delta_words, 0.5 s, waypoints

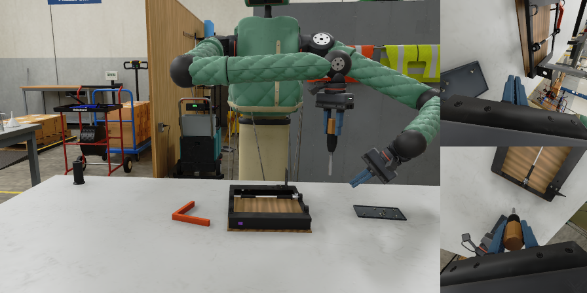R 360 194 1126, 0 100 -1, -59 0 81, 31. L 441 368 1121, -68 69 26, -55 -71 43, 2. Camera 475, 0 21 98, 100 0 0

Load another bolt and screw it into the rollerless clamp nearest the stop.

R right 0 close 10 L left 27 up 3 away 1 tipaway 34 ccw 25 tipright 1 close 1
